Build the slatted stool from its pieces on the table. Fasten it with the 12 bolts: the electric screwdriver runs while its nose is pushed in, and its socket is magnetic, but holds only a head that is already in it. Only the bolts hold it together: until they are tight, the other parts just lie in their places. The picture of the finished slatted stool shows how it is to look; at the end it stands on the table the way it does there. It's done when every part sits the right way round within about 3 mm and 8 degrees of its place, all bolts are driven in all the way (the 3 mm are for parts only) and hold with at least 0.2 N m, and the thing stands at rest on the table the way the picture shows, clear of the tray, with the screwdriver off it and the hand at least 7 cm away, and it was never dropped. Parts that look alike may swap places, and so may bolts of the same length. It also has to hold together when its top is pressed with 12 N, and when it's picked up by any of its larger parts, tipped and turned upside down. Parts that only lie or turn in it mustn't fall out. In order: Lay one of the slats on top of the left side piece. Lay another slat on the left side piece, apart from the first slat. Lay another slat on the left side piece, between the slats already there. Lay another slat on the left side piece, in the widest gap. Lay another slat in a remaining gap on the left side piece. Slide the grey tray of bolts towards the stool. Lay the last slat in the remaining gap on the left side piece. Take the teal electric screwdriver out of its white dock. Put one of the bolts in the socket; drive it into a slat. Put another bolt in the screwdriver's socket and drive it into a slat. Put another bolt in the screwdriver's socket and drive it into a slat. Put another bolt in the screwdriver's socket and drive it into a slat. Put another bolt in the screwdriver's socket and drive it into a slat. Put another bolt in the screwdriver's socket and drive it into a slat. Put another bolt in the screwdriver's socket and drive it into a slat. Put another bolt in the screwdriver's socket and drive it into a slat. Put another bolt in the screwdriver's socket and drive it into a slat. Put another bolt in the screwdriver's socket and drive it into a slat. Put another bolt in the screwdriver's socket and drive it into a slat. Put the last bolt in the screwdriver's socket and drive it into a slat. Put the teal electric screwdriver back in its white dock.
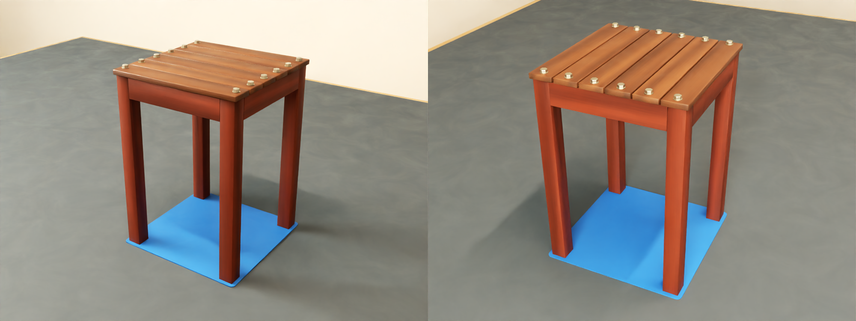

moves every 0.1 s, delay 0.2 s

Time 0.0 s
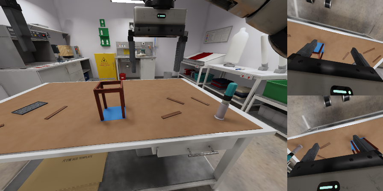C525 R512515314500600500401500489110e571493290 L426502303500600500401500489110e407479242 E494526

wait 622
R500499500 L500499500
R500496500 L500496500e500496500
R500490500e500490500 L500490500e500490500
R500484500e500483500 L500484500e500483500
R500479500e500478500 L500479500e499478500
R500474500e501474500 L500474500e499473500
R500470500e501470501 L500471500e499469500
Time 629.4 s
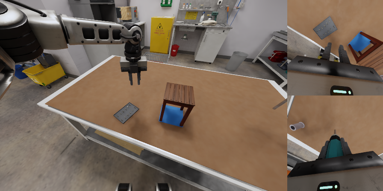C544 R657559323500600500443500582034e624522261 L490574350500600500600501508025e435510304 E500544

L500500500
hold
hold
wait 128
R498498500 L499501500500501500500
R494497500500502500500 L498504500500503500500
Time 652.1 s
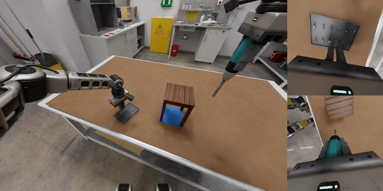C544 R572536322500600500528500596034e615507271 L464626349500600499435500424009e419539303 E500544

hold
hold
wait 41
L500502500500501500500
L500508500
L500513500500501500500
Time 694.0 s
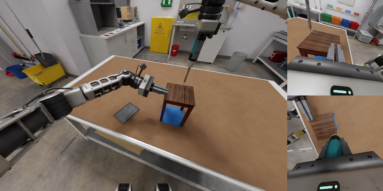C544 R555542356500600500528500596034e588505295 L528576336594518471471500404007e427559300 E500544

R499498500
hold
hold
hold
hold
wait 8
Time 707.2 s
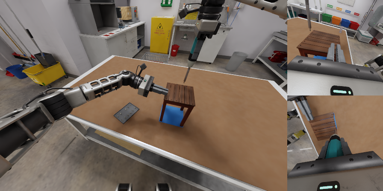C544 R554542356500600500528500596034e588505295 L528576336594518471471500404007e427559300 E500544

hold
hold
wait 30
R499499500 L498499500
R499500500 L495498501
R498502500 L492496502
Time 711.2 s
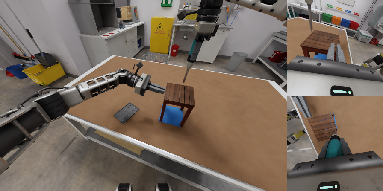C544 R553544357500600500527500596034e588506296 L523575337594519471471500404007e423557299 E500544

R500500500 L482518502507504513500
R500500500 L481521503509504515500
L480523503509505517500
L480524503509505517500
R500499500 L479524503510505517500
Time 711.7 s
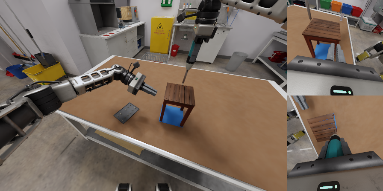C544 R553545357500600500528500596034e588506296 L512584339583546469463505407007e421550301 E500544

L478523503510505517500
L477522504509505517500
L477523504509505517500
L478523504509505516500
L479522504509505516503
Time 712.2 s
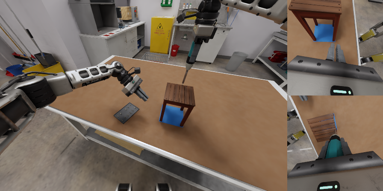C544 R553545357500600500528500596034e588506296 L502596341564571472454507412007e420544302 E500544

L480522504509505517500
L480522504510505517500e504487503
L479521505510505517500
L478520505509505517500
L478520505509504516500
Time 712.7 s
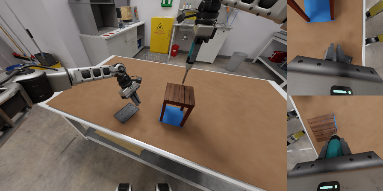C544 R553545357500600500527500596034e588506296 L490608343537591482443506418009e422538304 E500544

L478519506509504516500
L480519505509504515500
L484519504507504513500
L489517503505503509500
L493515502504502506500
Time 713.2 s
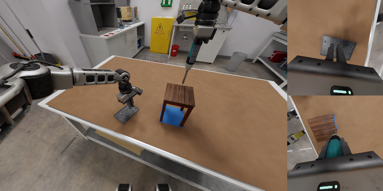C544 R553546357500600500528500596034e588507296 L478620346506600496435501424009e425537305 E500544

L496513501
L498511500
L499509500
L500506500500500501500
L500503499
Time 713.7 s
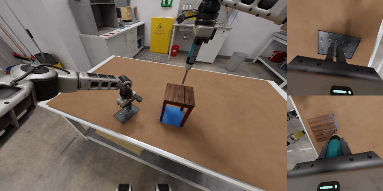C544 R553546357500600500528500596034e588507296 L476626347500600500434500425009e427540305 E500544

L500501499500500500500
hold
hold
hold
hold
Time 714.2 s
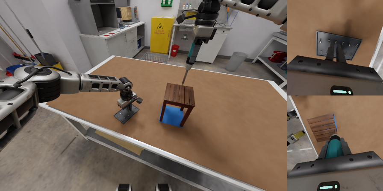C544 R553546357500600500527500596034e588507296 L476628347500600500434500425009e427540305 E500544

hold
hold
hold
hold
hold
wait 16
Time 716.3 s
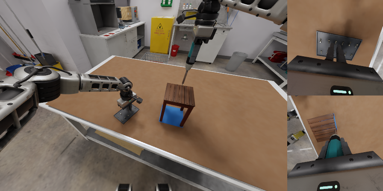C544 R553546357500600500528500596034e588507296 L476628347500600500434500425009e427540305 E500544

hold
hold
hold
hold
hold
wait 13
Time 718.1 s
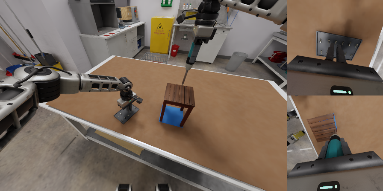C544 R553546357500600500528500596034e588507296 L476628347500600500434500425009e427540305 E500544

hold
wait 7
R499500500
R499501500499500499500
R499501501
hold
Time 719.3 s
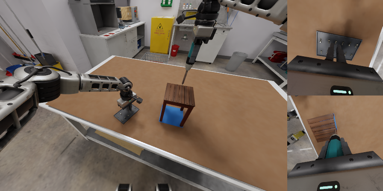C544 R553547357501600499527501596034e588507296 L476628347500600500434500425009e427540305 E500544

hold
hold
R500499499
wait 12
R500499500
R500501500
R500502500
R500502500
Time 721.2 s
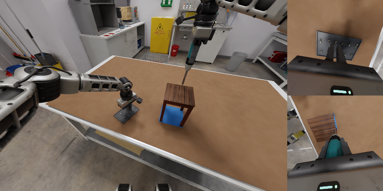C544 R553547357501600499528501596034e587507296 L476628347500600500434500425009e427540305 E500544

hold
Re499504500
Le501498501
hold
hold
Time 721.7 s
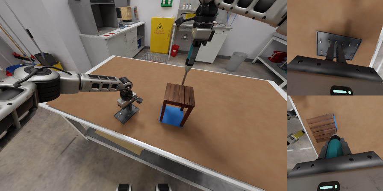C544 R553548357501600499528501596034e587508297 L476628347500600500434500425009e427540305 E500544

hold
hold
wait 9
R500499499
R500503500
R500507500
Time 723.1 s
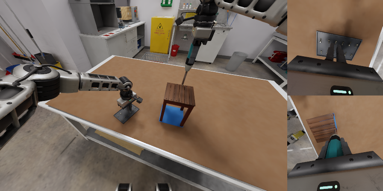C544 R553547357501600499527501596034e588507297 L476627347500600500434500425009e427539305 E500544

R500507500
hold
hold
hold
hold
